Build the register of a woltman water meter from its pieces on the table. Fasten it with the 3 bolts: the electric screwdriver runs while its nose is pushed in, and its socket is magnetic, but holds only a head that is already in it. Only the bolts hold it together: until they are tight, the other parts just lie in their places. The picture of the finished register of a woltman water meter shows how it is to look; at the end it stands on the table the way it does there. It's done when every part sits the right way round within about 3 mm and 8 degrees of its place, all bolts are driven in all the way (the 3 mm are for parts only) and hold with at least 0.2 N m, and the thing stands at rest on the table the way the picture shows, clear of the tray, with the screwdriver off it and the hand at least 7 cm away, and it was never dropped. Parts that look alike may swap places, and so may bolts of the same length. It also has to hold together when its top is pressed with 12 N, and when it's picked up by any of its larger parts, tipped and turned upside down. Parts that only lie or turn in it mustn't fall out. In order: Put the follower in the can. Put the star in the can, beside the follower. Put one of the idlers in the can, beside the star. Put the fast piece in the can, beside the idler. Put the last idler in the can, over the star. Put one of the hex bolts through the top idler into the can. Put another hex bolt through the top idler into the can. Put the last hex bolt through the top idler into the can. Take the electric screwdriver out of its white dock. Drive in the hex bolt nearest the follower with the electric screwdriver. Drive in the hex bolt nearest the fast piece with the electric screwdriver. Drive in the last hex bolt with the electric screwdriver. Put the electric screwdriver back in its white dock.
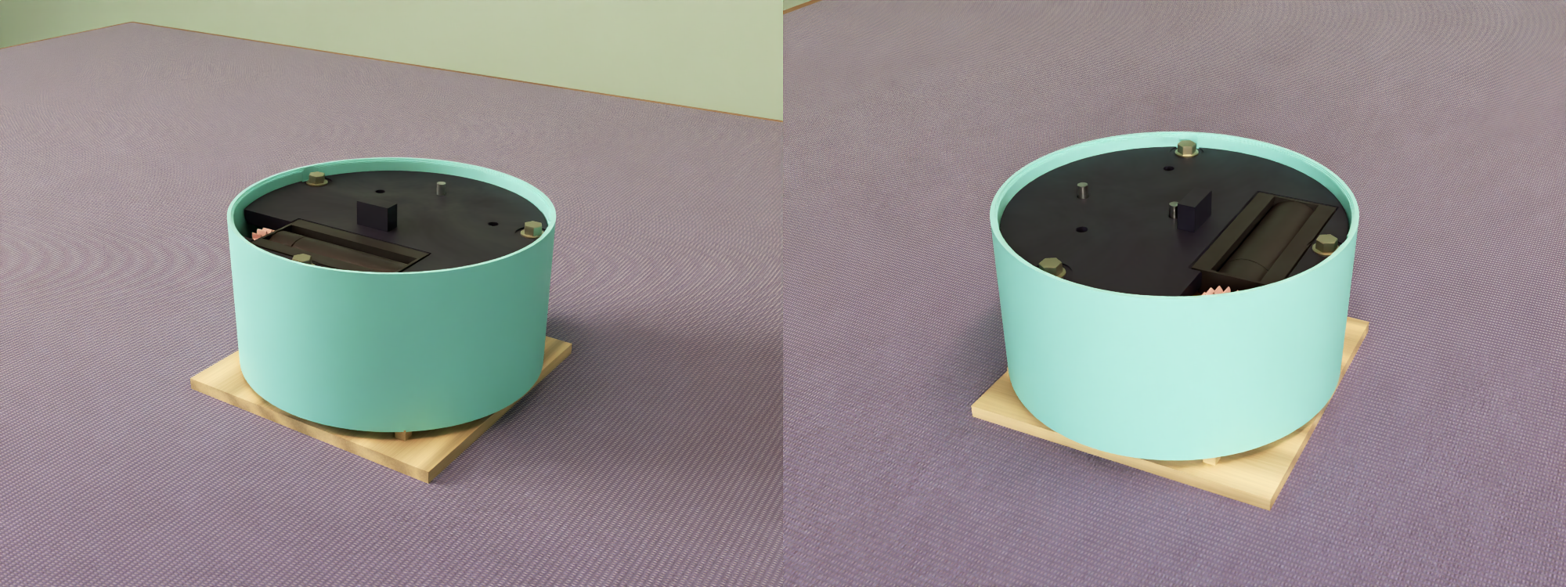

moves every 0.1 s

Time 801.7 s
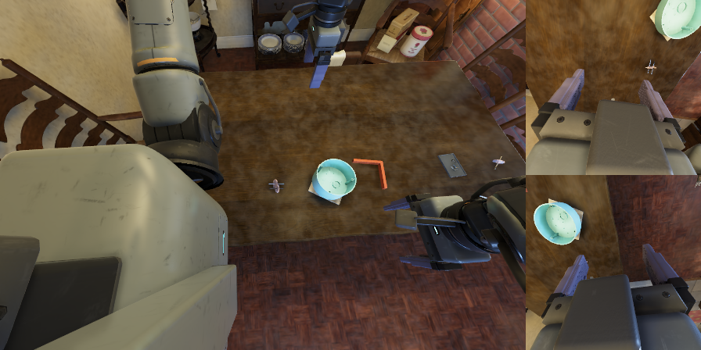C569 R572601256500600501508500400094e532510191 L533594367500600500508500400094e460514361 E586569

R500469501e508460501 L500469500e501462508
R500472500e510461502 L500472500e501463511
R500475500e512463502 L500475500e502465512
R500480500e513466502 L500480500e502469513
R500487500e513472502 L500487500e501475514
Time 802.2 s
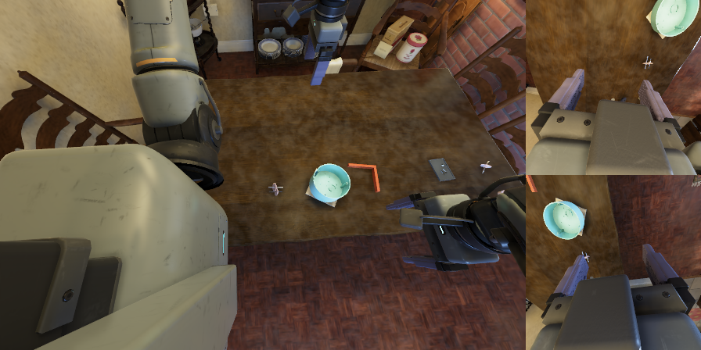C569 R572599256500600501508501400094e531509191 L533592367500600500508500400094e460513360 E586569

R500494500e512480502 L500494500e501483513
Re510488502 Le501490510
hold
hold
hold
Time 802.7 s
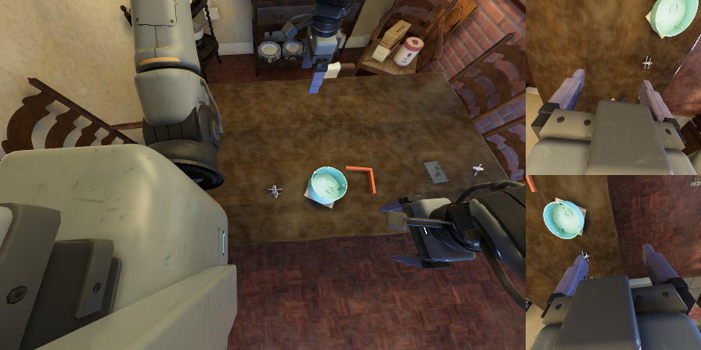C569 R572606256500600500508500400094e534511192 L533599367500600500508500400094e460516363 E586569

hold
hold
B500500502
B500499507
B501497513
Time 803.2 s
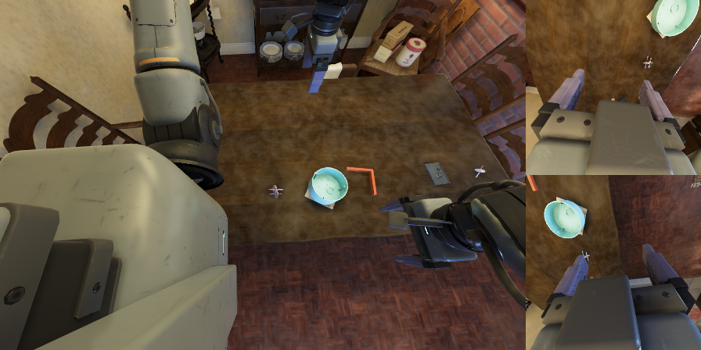C569 R572605256500600500508500400094e534511192 L533598367500600500508500400094e460516363 E586569

B501495520
B501494527
B502494533
B502492539
B502491545
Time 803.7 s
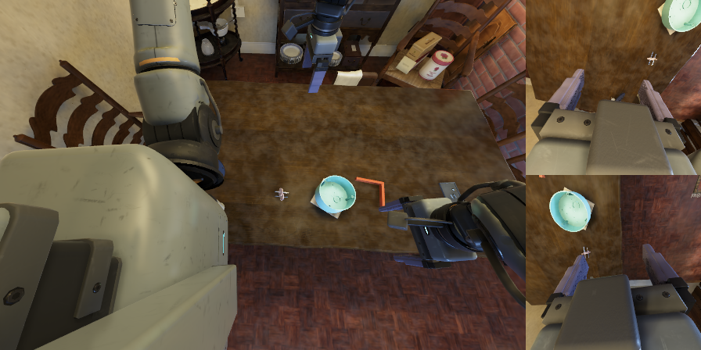C569 R572605256500600500508500400094e533511191 L533598367500600500508500400094e462516364 E586569

B503490551
B504489556
B504488560
R500500500 B503487564
B503486569
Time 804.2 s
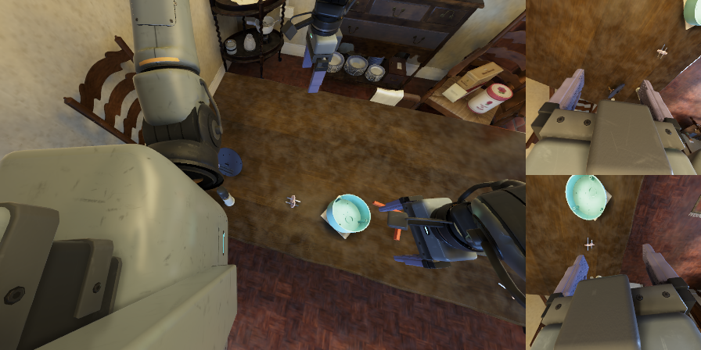C569 R572605256500600500508500400094e533511190 L533598367500600500508500400094e463516364 E586569

B504485573
B505485575
B505485578
B505484580
B505483581
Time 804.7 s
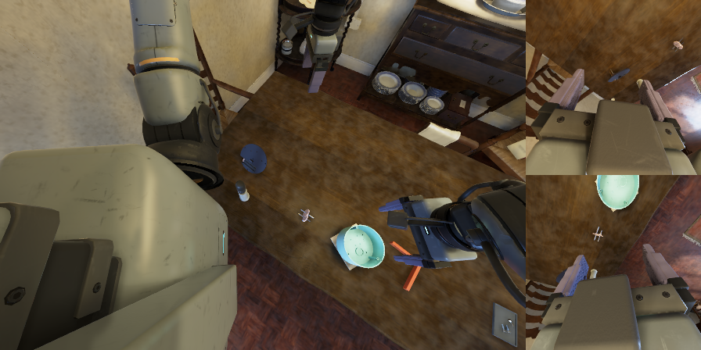C569 R572605256500600500508500400094e534511192 L533598367500600500508500400094e460516363 E586569

B505483582
B505484583
B505484583
B505484582
B505484580
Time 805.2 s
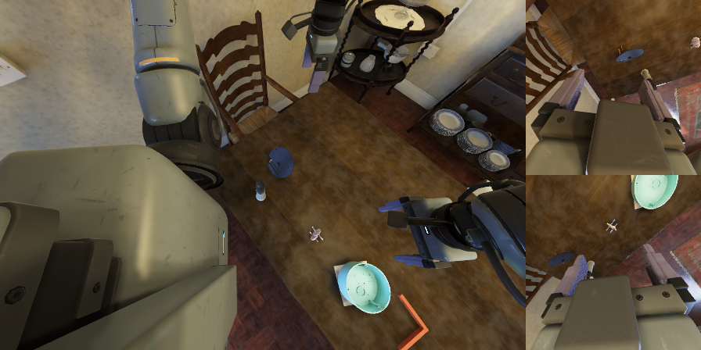C569 R572605256500600500508500400094e533511190 L533599367500600500508500400094e464516364 E586569

B505484578
B504485577
B504485574
B504486570
B504487567
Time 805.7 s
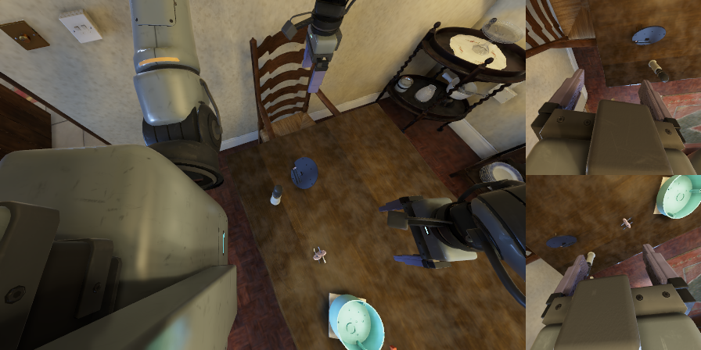C569 R572605256500600500508500400094e534511192 L533599367500600500508500400094e460516363 E586569

B504487563
B503488558
B503489552
B503491547
B502492542
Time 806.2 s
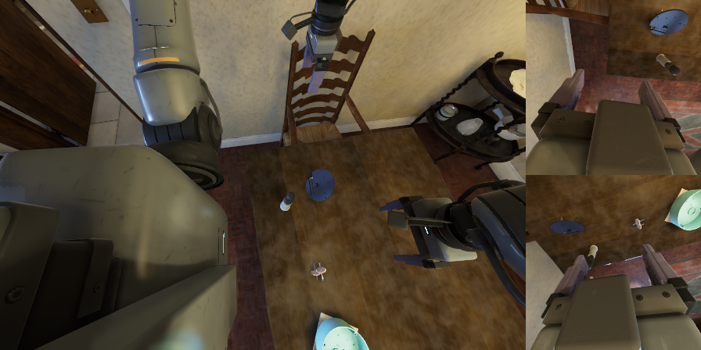C569 R572605256500600500508500400094e533511191 L533598367500600500508500400094e462516364 E586569

B502493536
B501494530
B501495523
B501496516
B501498510
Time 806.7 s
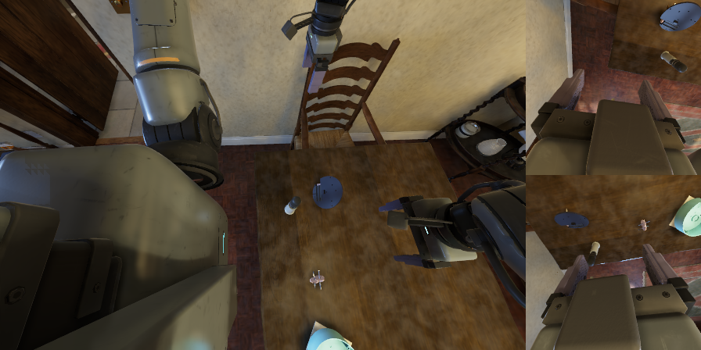C569 R572605256500600500508500400094e534511192 L533598367500600500508500400094e460516363 E586569

hold
hold
hold
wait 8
E499500
E488499
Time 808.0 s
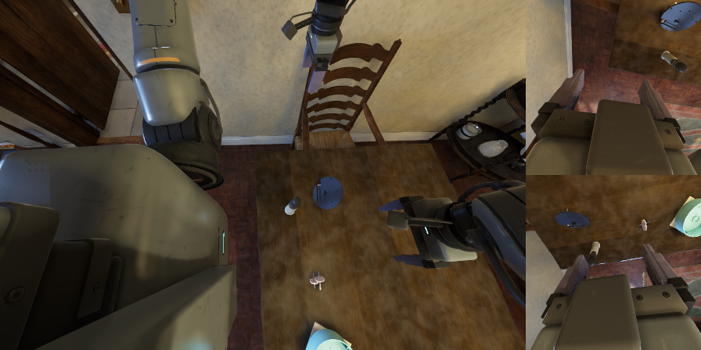C569 R572605256500600500508500400094e534511192 L533598367500600500508500400094e460516363 E586569

E465497
E435495
E404493
E378490
E358489
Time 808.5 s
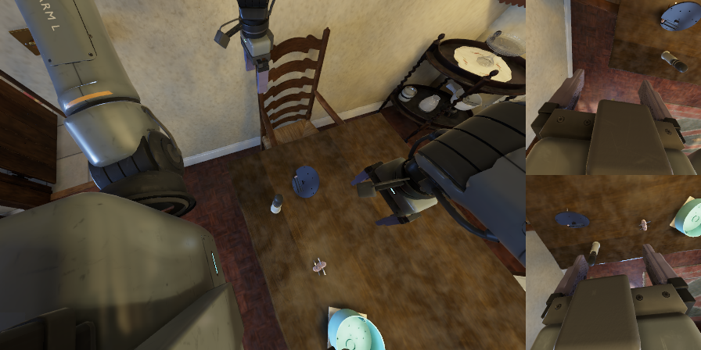C567 R560606281500600500544500410094e548511207 L483599370500600500544500410094e416516340 E564567

E347488
E344488
E350488
E365489
E388491
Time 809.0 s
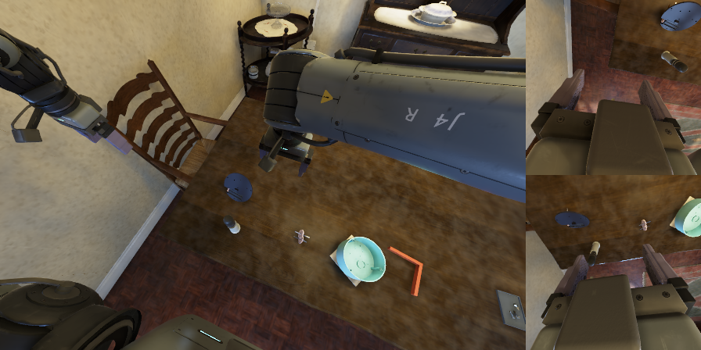C563 R506607310500600500596500471094e553512252 L389600314500600500596500471094e366517244 E517563

E417494
E450496
hold
hold
hold
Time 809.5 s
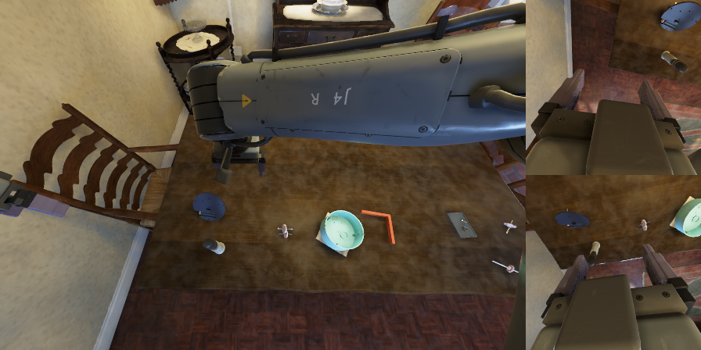C562 R484607309500600500600500500094e546512266 L370600278500600500600500500094e369517205 E500562

hold
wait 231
B500497500
B500492500
B500484500
B499476500
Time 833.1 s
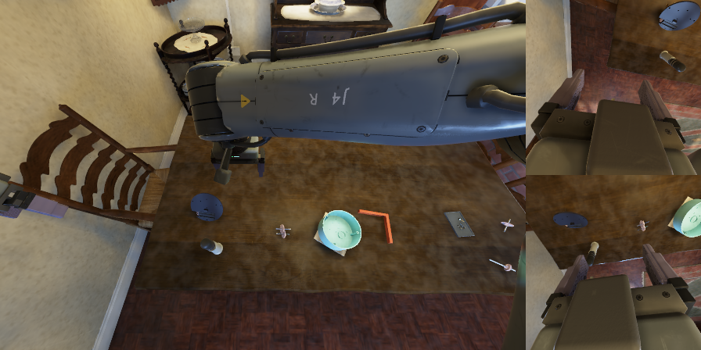C562 R484607309500600500600500501094e545513267 L370600278500600500600500501094e369518205 E500562

B499468500
B499462499
B499456499
B499450500
B499444500
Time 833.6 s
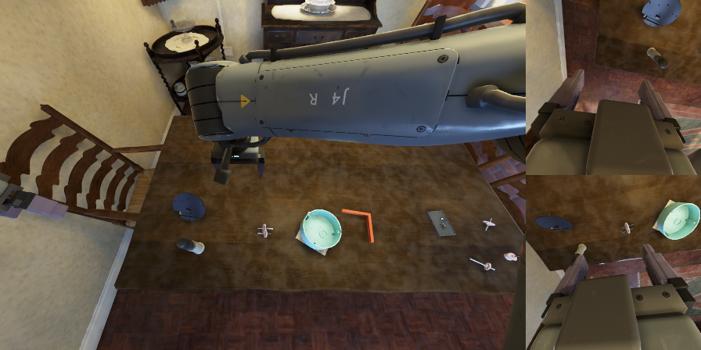C562 R484607309500600500600500501094e545512267 L370600278500600500600500501094e369517205 E500562

B498440499
B498437499
B498434499
B499432500
B499431500
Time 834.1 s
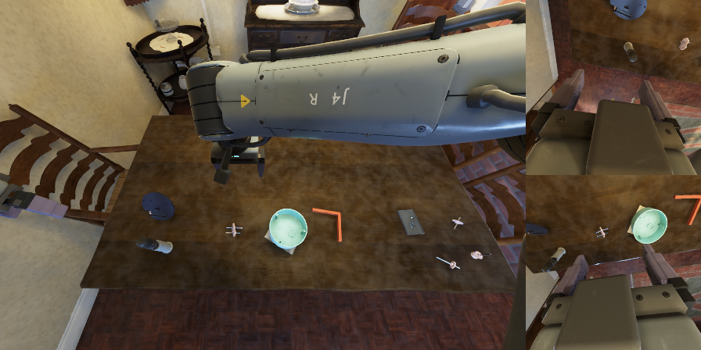C562 R484607309500600500600500501094e549513267 L370600278500600500600500501094e373518205 E500562

B498431499
B498431499
B498432499
B498434499
B499438500
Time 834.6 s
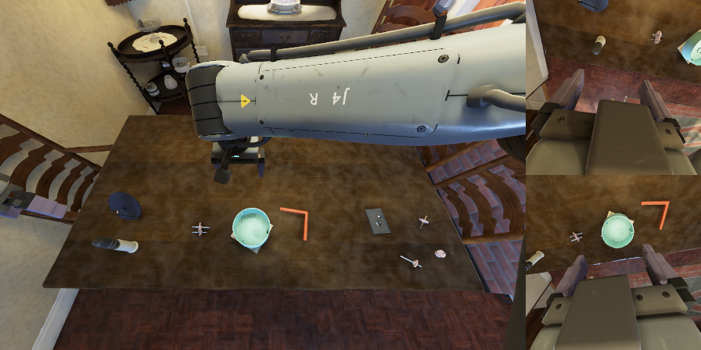C562 R484607309500600500600500501094e545513267 L370600278500600500600500501094e369518205 E500562

B499442500
B499446499
B499451499
B499458500
B499464500
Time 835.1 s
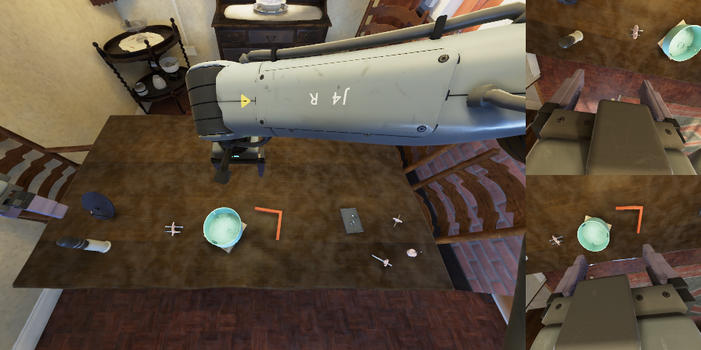C562 R484607309500600500600500501094e547513267 L370600278500600500600500501094e371518205 E500562

B499471500
B499478500
B499486500
B500493500
hold
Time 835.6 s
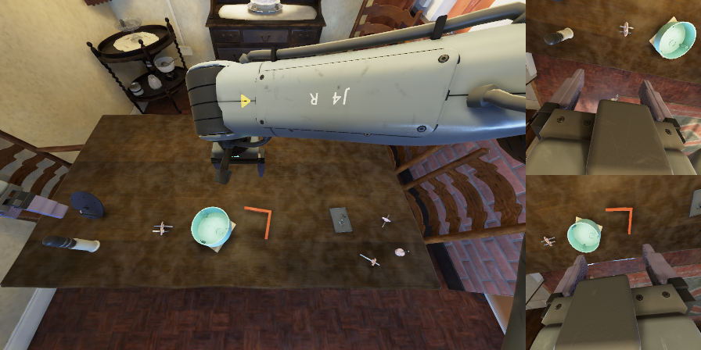C562 R484607309500600500600500501094e545513267 L370600278500600500600500501094e369517205 E500562

hold
hold
hold
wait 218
R500500500500500500460
R503501500500503500460
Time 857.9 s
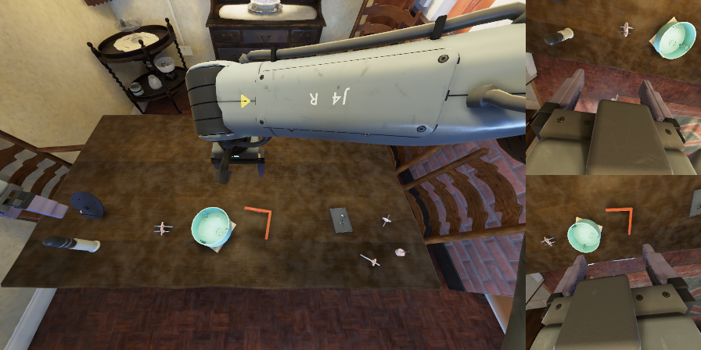C562 R484607309500600500600500500094e545512267 L370600278500600500600500501094e369517205 E500562

R507502500500508500460
R513504501500515500460
R519506502500522500460
R525509502500529500470
R529511502500534500500
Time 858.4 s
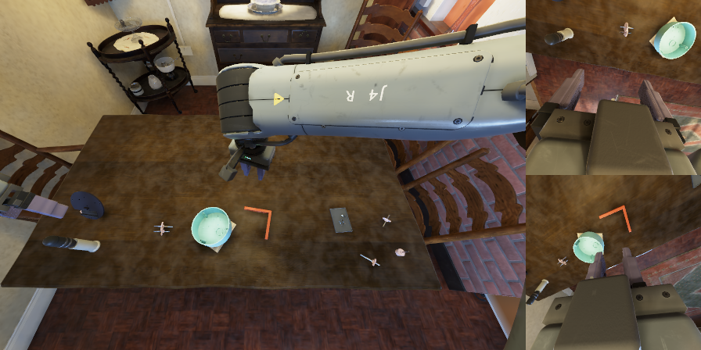C562 R494611310500600501592500460030e554515270 L370600278500600500600500501094e369518205 E500562

R532512503500537500500
R533512503500538500500
R534512502500538500500
R534513501500538500500
R534513501500538500500
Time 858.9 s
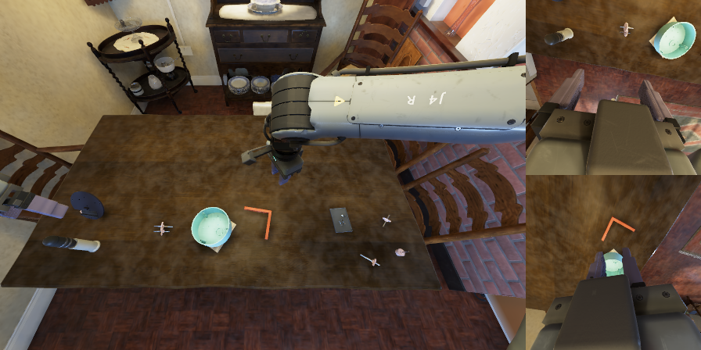C562 R513618311500600501542501409030e572521274 L370600278500600500600500501094e369518205 E500562

R533513501500538500500
R533514502500538500500
R533513503500539499500e526511499
R532513502500539499500
R531512503500538500500
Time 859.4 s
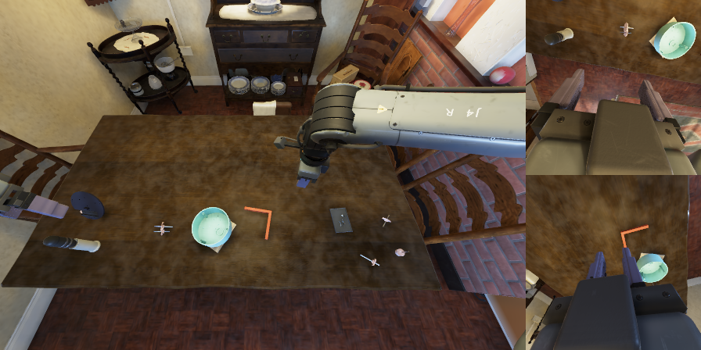C562 R531625312500600501469501405030e588529274 L370600278500600500600500501094e369518205 E500562

R532513503500538500500
R533513503500538500500
R533513502500538500500e524512493
R532513502500538500500
R533514500500537500500
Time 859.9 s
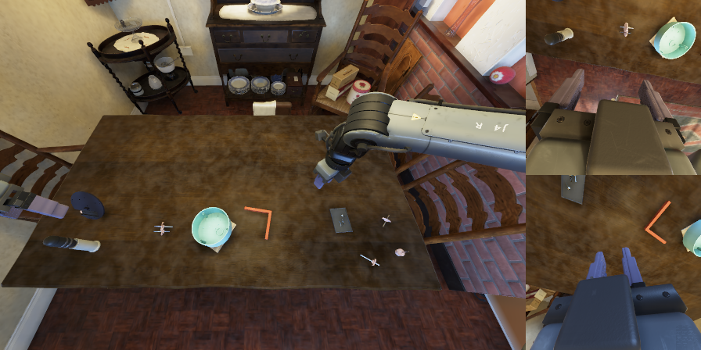C562 R549633313500600501413500451030e602537271 L370600278500600500600500501094e369518205 E500562

R535516496500537500500
R536518490500537499500
R536520485500537500500e528515482
R538521483500537500500
R540523481500536500500
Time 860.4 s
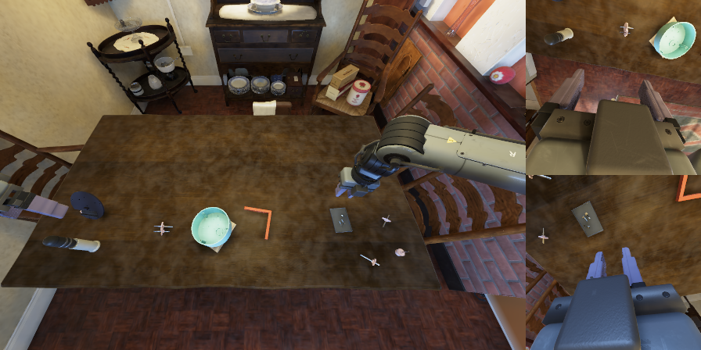C562 R570643306500600500402500520030e619546262 L370600278500600500600500501094e369518205 E500562

R540523479500536500500
R542522478500536500500
R542522478500536500500
R541523478500536500500e523517467
R540524478500536500500
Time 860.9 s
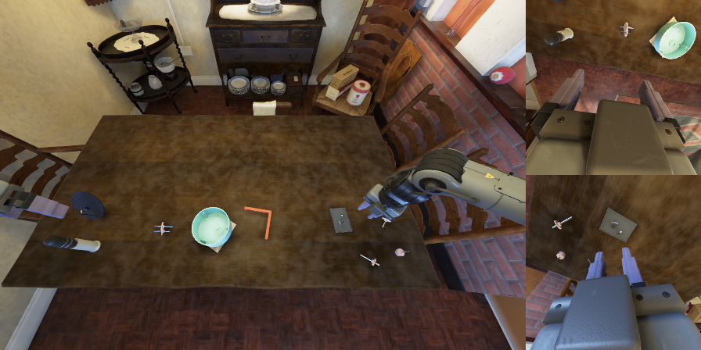C562 R593657295500600500438500578030e635558244 L370601278500600500600500501094e369518205 E500562

R540524479500536500500e518523465
R540524478499536499500
R540523480500536500500
R541523480500536500500e510518465
R541524478500536499500
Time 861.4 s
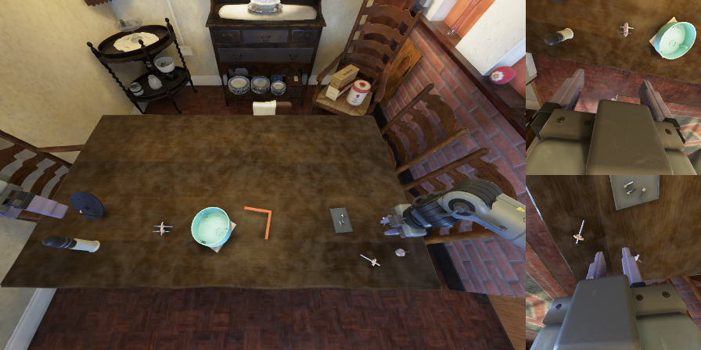C562 R615669283500600500504500600030e643567225 L370600278500600500600500501094e369517205 E500562

R540523479500536500500
R541522481500536500500
R542523480500536499500
R541524479500535500500
R537523480500533500500
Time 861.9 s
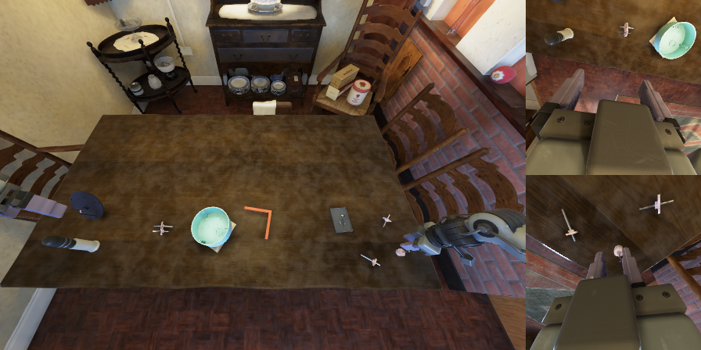C562 R638682272500600499567501575030e645572211 L370600278500600500600500501094e369517205 E500562

R533520484500529500500
R526515489500522499500e500498498
R517510492500515499500
R509505496500508500500
R504502498500503500500
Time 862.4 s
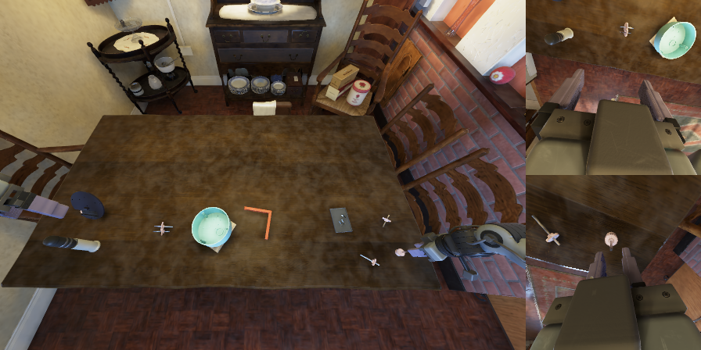C562 R649689267500600499587500550030e645573209 L370601278500600500600500501094e369518205 E500562

hold
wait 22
R500500500500500500486
R499503500
R499508500
R499514499501500500500
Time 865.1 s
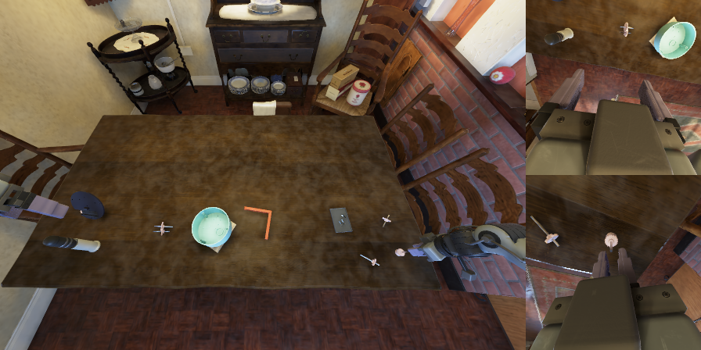C562 R648690267500600500587500550016e645573210 L370600278500600500600500501094e369518205 E500562

R498519498
R498518498
R499515499
R500510499
R500506500e500504501
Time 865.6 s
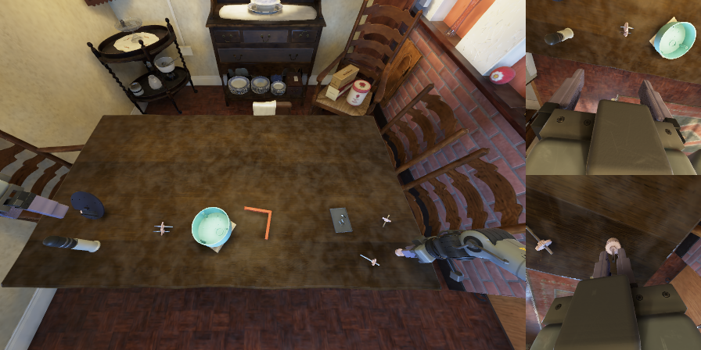C562 R648699266500600500587500550016e644574215 L370600278500600500600500501094e369518205 E500562

hold
R499500500
hold
R500500500500500500484
hold
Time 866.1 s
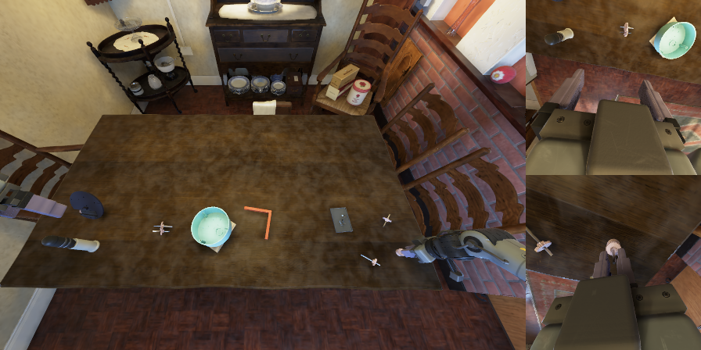C562 R647699266500600500587500550016e644574215 L370599278500600500600500501094e369517205 E500562

hold
hold
hold
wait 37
R500498500
R500496500
